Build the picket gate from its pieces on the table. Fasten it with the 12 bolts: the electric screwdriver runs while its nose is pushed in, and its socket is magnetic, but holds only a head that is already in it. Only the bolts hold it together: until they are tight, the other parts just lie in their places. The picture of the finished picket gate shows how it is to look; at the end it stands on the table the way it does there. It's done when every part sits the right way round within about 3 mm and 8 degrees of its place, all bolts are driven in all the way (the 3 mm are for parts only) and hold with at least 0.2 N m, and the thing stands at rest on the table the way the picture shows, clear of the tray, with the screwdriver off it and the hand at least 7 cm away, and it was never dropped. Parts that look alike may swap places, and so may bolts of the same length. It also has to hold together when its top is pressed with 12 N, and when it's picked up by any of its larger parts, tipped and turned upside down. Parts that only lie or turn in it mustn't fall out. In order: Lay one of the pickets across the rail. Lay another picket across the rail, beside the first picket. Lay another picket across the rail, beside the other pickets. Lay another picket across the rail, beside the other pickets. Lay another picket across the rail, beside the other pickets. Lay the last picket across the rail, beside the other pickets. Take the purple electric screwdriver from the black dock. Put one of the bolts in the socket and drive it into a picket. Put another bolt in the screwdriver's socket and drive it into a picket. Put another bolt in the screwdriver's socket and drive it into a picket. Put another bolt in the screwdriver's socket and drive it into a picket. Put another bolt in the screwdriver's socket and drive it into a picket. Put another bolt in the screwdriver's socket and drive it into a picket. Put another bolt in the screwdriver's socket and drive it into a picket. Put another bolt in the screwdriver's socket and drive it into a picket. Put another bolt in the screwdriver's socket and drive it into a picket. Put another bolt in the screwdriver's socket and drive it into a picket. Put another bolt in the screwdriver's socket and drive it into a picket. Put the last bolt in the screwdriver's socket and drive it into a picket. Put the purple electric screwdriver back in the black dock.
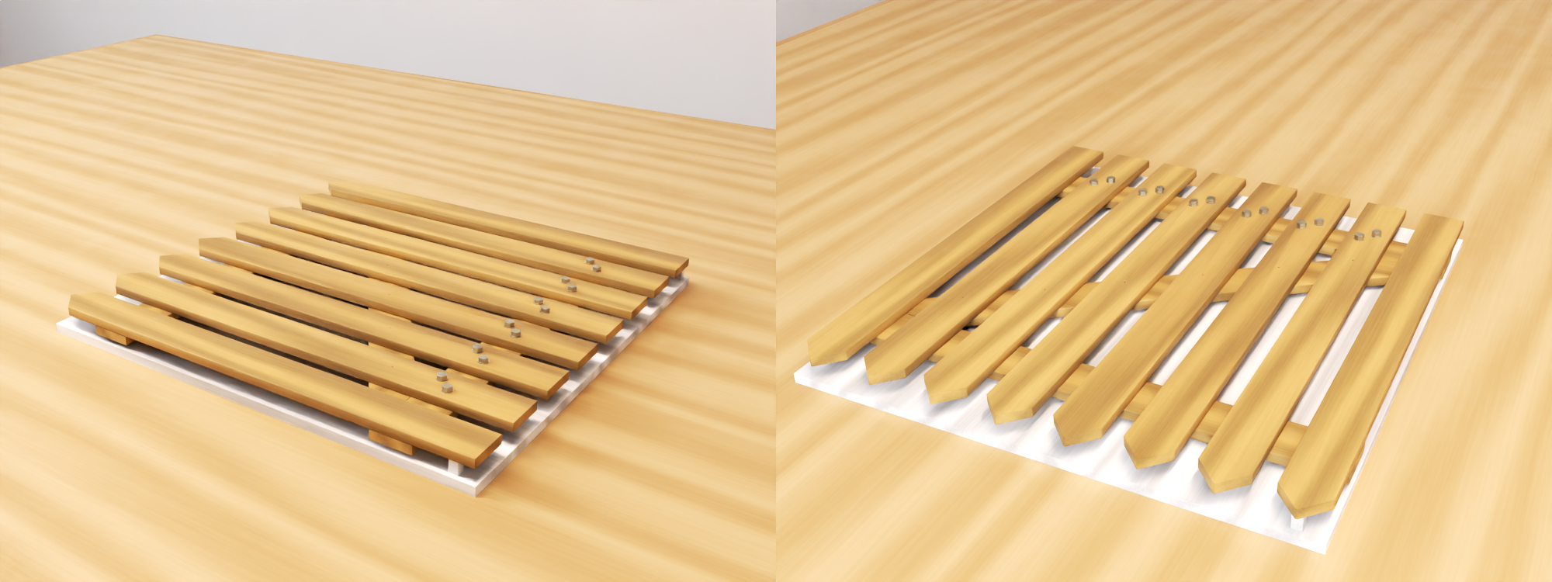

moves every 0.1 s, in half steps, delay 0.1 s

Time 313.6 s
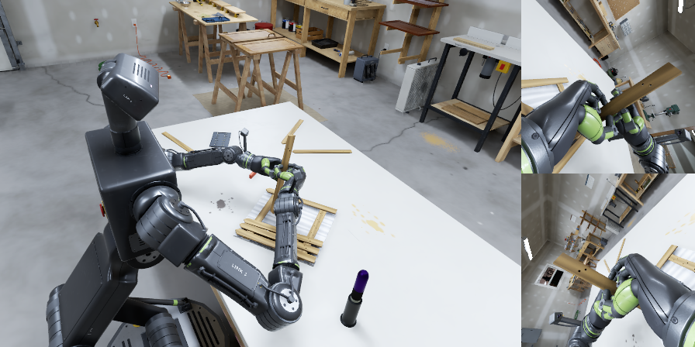C536 R527667492453494588586520548011t517529606i518565607m506545563r490543556l478542551e518678364 L528675487547493412413480455010t517471606i518434606m506457567r490460559l479460553e412698532

Lr500499498
Lt501492497m500499498r500499499l500499499
Lr500499499
Lm500499499r500499499
Lr500499499
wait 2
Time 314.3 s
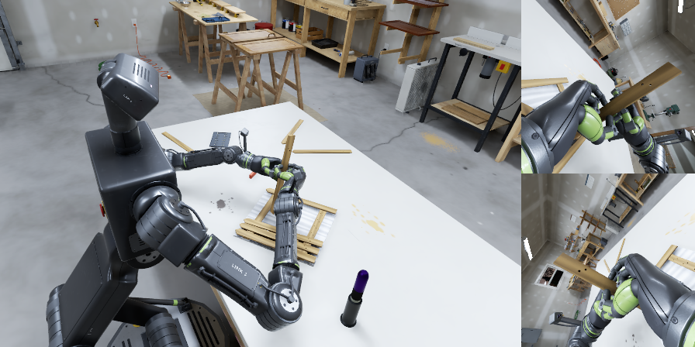C536 R527667492453494588586520548011t517529606i518565607m506545563r490543556l478542551e518678364 L528675487547493412413480455011t517471606i518435607m506455563r489457556l478458551e412698532

hold
Lr499499500
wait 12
Rt500506498i502493497
Rt500503499i501497499
Rt500499500i500501500
Rt500497500i499503500
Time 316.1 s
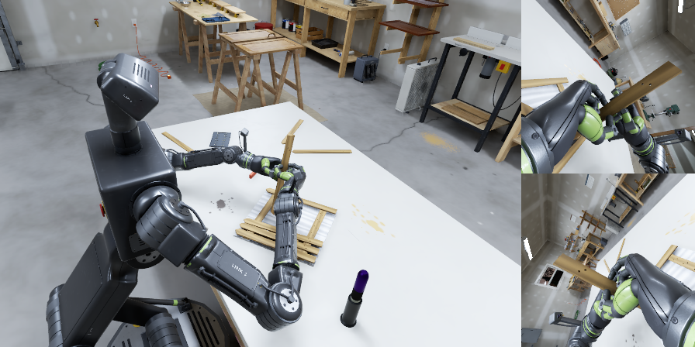C536 R527667492453494588586520548011t517529606i518565607m506545563r490543556l478542551e518678364 L528675487547493412413480455011t517471606i518435607m506455563r489457556l478458551e412698532

Rt500494501i499505500
Rt499491500i498509500m500499504r500498504l500499503
Ri499507500m500498507r500499503
Rm500498507r500498507l501498506
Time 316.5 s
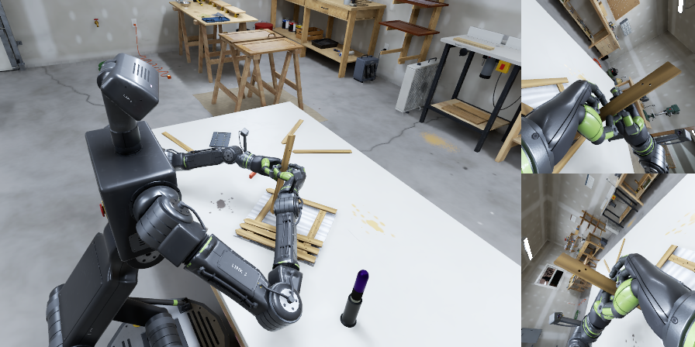C536 R527667492453494588586520548024t516520606i516574607m506543567r490542559l478541553e518678364 L528675487547493412413480455011t517471606i518435607m506455563r489457556l478458551e412698532

Rm500500506r500500504l500499503 Lt500492497
Rm500501504r500500504
Rm500501503r500500502l500500502
R500498497r500500502
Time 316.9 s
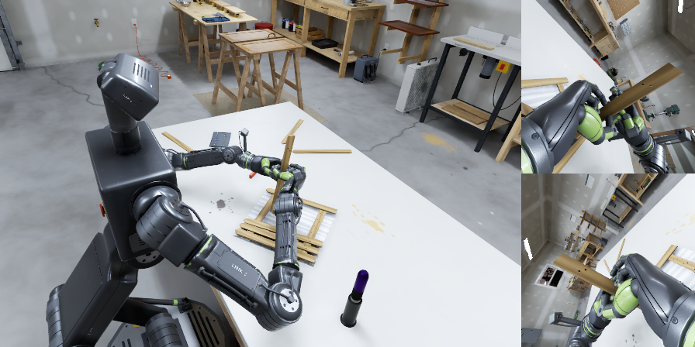C536 R527667492453494588586520548026t516519606i516575607m506543573r490541563l478540556e518679364 L528675487547493412413480455011t517471606i518435607m506455563r489457556l478458551e412698532

R502498491m500500501 L497498500
R512498476r500499501l500500502 L496500505500502500500
R519500458498500499500t500501500r500499501 L492502509500502503500
R523502449494502495500 L494508511504504508500t501492497
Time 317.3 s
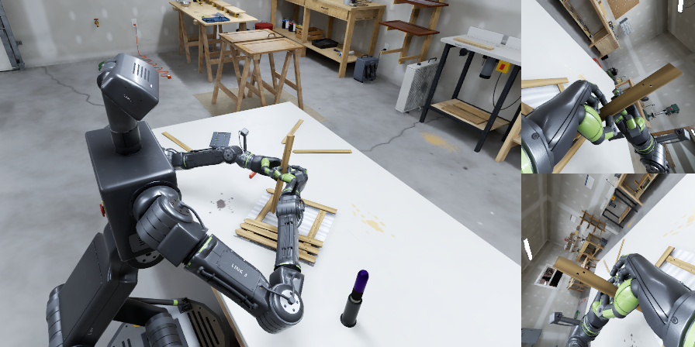C536 R529667488453494588586520547026t516519606i516575607m506544574r490541565l478539559e518677362 L527675488546493411412480456011t517471606i518435607m506455563r489457556l478458551e412697532

R520504447489504491500 L498516509506508515500
R515506453483504489500 L503524503509512523500
R509508464479504485500 L506530499513514529500
R505508468476504483500e504454473 L507534498514514530500
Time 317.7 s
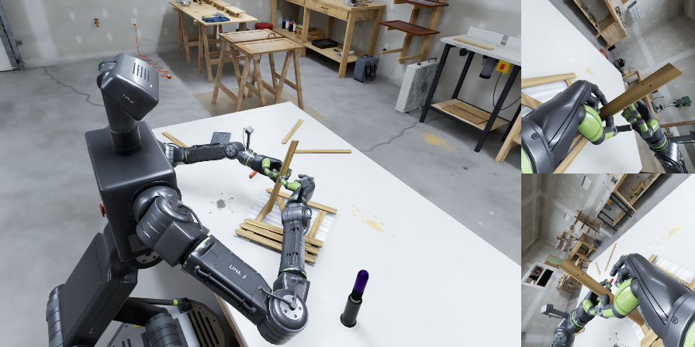C536 R534669477456509589589518542025t516519606i516575607m506544574r490540566l478540559e518665350 L527681489539506408413468461011t517471606i518435607m506455563r489457556l478458551e415692537

R503508468476502483500 L508534496517514530500
R505508468476500483500 L508532496520514529500
R505508468474498484500 L507532498520512529500
R504508467476496483500 L507532498523510529500
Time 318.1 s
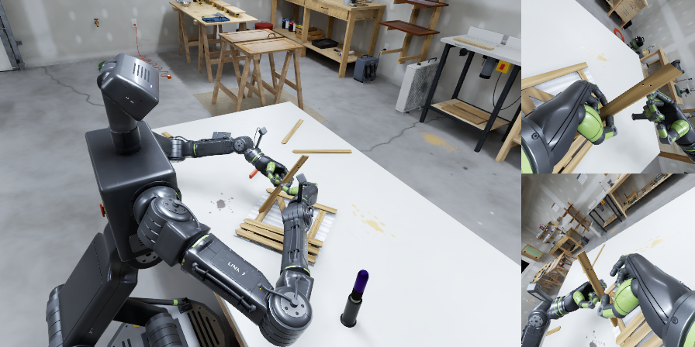C536 R535672471459528587591514539025t516519606i516575607m506544574r490540566l478540559e519658346 L529688488528523407417456465011t517471606i518435607m506455563r489457556l478458551e421688540

R503510468477494484500 L508532496524508527500
R504510467477492484500 L508530496528506526500
R504510464478490482500 L508530496528506526500
R504510464481488482500 L508528494529504524500
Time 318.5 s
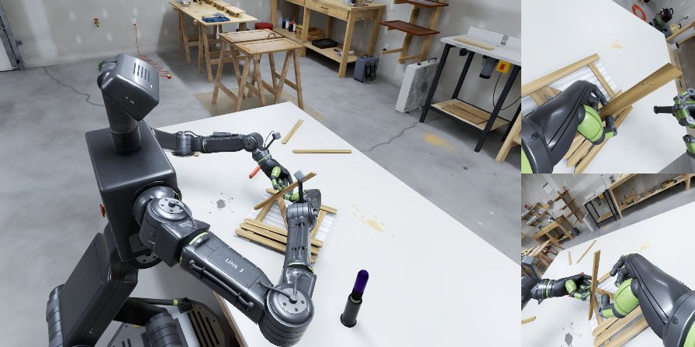C536 R537676464459547578591510541025t516519606i516575607m506544574r490540566l478540559e518649342 L530697488515544412425447460011t517471606i518435607m506455563r489457556l478458551e430682540

R504510464481486482500 L506530492531502523500
R503510461481486482500 L505530494532502521500
R502510463481486482500 L505530494532500518500
R502512463482484480500 L505530494533498517500
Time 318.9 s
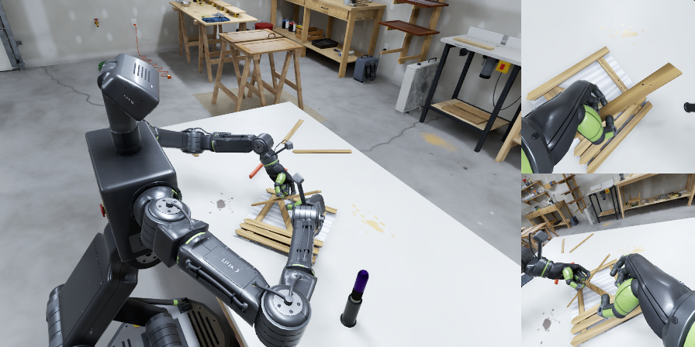C536 R538679455460562567587504549025t516519606i516575607m506544574r490540566l478540559e516645337 L532705487505564424434445449011t517471606i518435607m506455563r489457556l478458551e441676538

R502510463482484480500 L505530494533498517500
R500510462482484480500 L508528494534496515500
R498508465485484480500 L508528494535494514500e545476470
R498508465485484480500 L505528494536494509500
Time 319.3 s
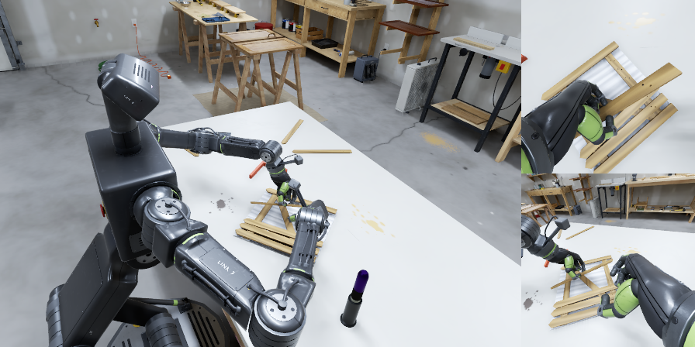C536 R539682446463576553581499559025t516519606i516575607m506544574r490540566l478540559e513643334 L533712486497581442442451435011t517471606i518435607m506455563r489457556l478458551e450672533

R498510465484484482500 L504528493535494508500
R498510465484484482500 L504530493535492508500
R498510465485484480500 L505530494536490506500
R498508465484484479500 L505528494537490502500
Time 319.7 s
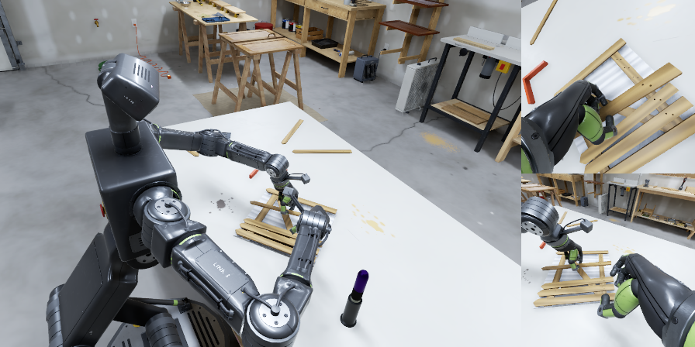C536 R539686437470587539572494569025t516519606i516575607m506544574r490540566l478540559e509641330 L535720486494595468450469419011t517471606i518435607m506455563r489457556l478458551e460669523

R497510466482484480500 L504526493537490502500
R497510466484484482500 L502528491533490501500
R497510466484484482500 L501528493527492499500
R497510466482484480500 L500524497518494500500
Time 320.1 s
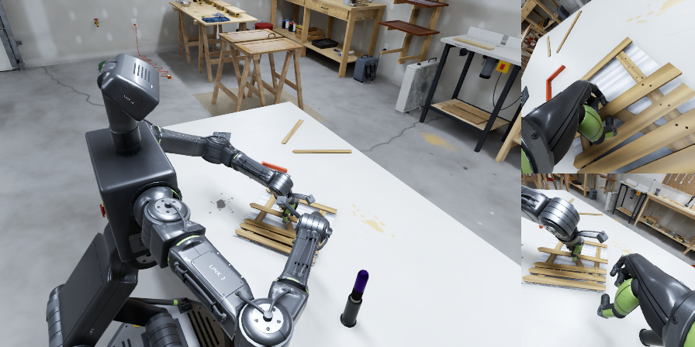C536 R540688430478594527563493577025t516519606i516575607m506544574r490540566l478540559e507640327 L536726485494599489455488411011t517471606i518435607m506455563r489457556l478458551e465669515

R497508469482484480500 L498518499510496500500
R497510469483484483500 L497512500
R498510467483484483500 L497506500
R497510469483486483500 L499502502
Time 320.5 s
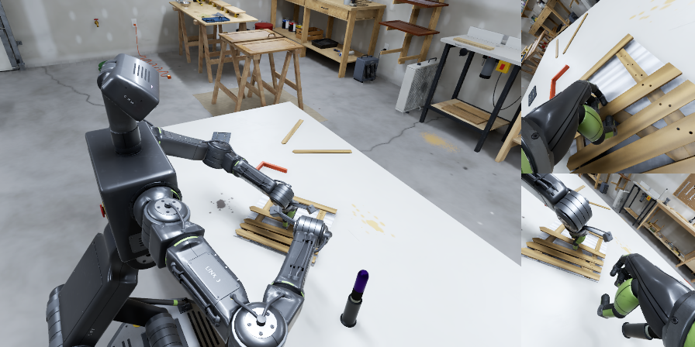C536 R540691421490599511551496586025t516519606i516575607m506544574r490540566l478540559e504639325 L536730485494600496457493410011t517471606i518435607m506455563r489457556l478458551e467671510

R496508471484486485500 L497502500
R496506476486488489500
R497504485491492492500 L497500500
R498502493495496496500
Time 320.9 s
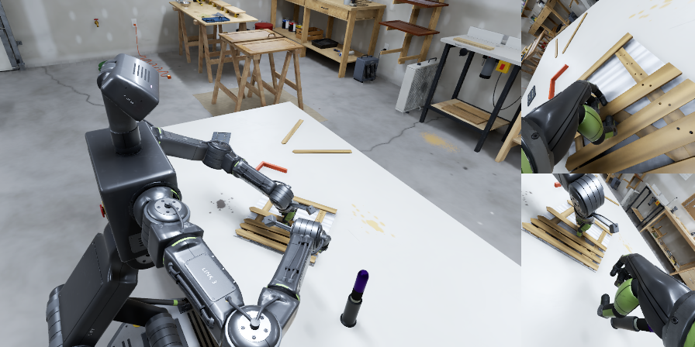C536 R540693415498600501544500590025t516519606i516575607m506544574r490540566l478540559e502639323 L536731485494600496457493410011t517471606i518435607m506455563r489457556l478458551e467671510

hold
R497498500
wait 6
R497498500498500499500
hold
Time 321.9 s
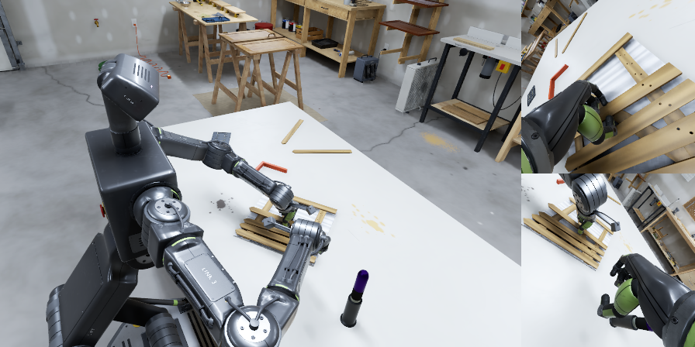C536 R540694415499600500543501590025t516519606i516575607m506544574r490540566l478540559e502639323 L536731485494600495457493410011t517471606i518435607m506455563r489457556l478458551e466671510

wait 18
L499498502
L500502500500498497500
L500506500501498496500
L500508500
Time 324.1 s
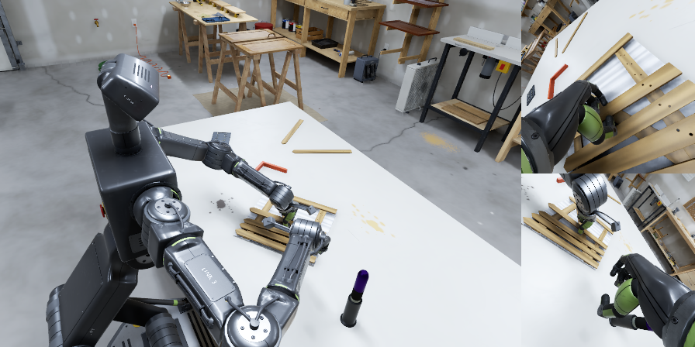C536 R540694415499600500543501590025t516519606i516575607m506544574r490540566l478540559e502639323 L537731485495600495458494409011t517471606i518435607m506455563r489457556l478458551e466671509

L499506502
L497504500498498499500
Lt501495498i501505498
L497498500500500500500t500499500i500501500
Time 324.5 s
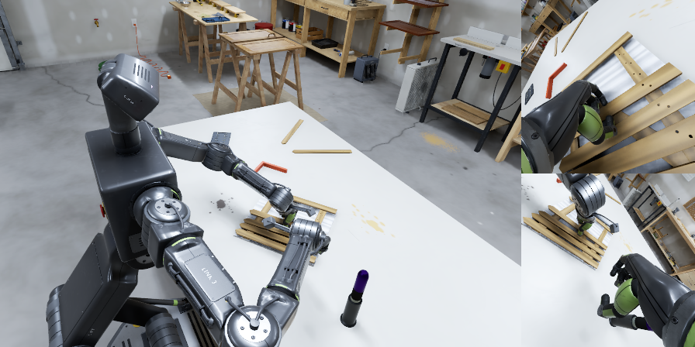C536 R540694415499600500543501590025t516519606i516575607m506544574r490540566l478540559e502639323 L537733485496600495459494409011t517471606i518435607m506455563r489457556l478458551e466673509

Lt500502500i500499500
Li500499500
hold
Lm500500501r500501501l500500501
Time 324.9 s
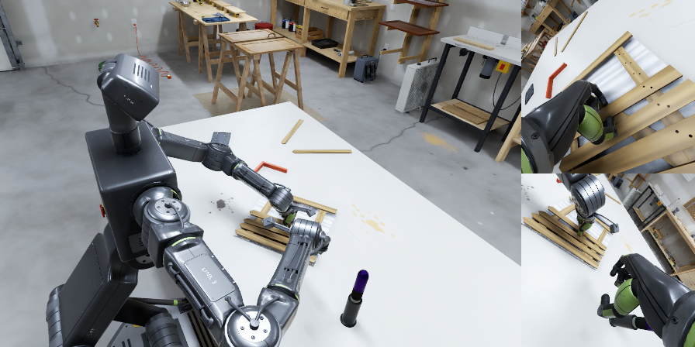C536 R540694415499600500543501590025t516519606i516575607m506544574r490540566l478540559e502639323 L537733485496600496459494409013t517473606i518434607m506455563r489457556l478458551e466672509

Lt499503500i499497500m500501505r500502503l500500503
Lm500502507r501503504l500501503
Lt500503500m500501507r500501506l501502505
Lm500500506l500501503
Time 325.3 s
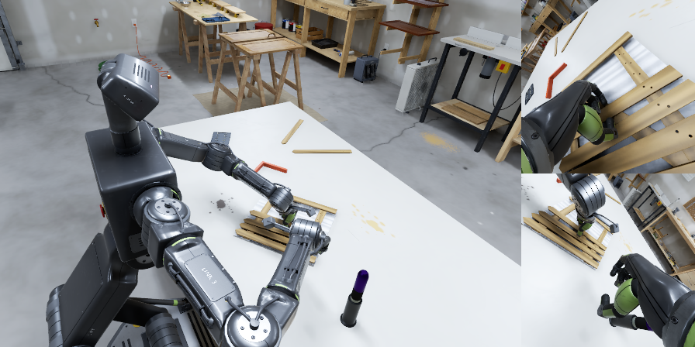C536 R540694415499600500543501590025t516519606i516575607m506544574r490540566l478540559e502639323 L537733485496600496458494409016t516475606i517431607m506457569r490460560l478459554e466672509

Lr500500504l500500503
Ll500500502
Lm500500501r500500502
L499494502l501501502
L497488500r500500501
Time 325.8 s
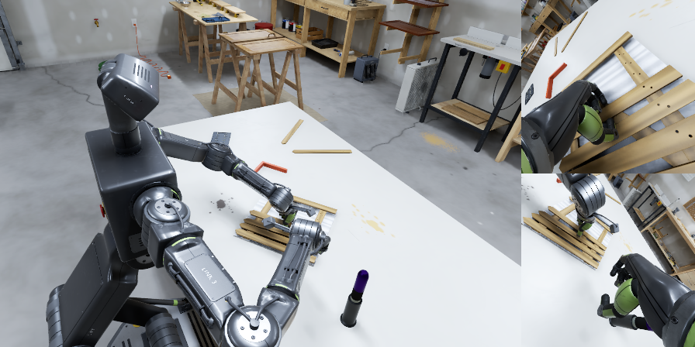C536 R540694415499600500543501590025t516519606i516575607m506544574r490540566l478540559e502639323 L537733485496600496458494409018t517476606i517430607m506457573r490460565l479460558e466672509

L496484502
L496486502e505488504
hold
hold
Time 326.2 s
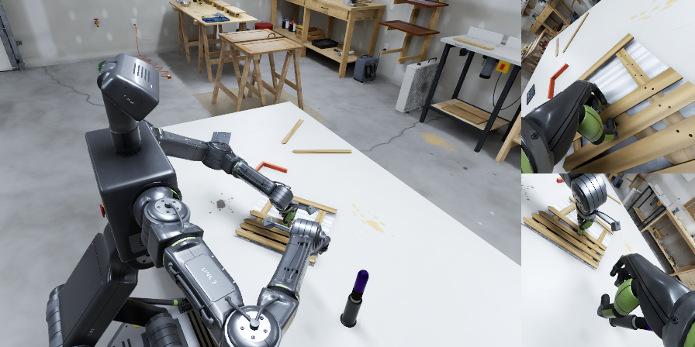C536 R540694415499600500543501590025t516519606i516575607m506544574r490540566l478540559e502639323 L537731485496600496459494409018t517476606i517430607m506457574r490460566l479461559e467671510

hold
hold
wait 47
L499494502
L497486503
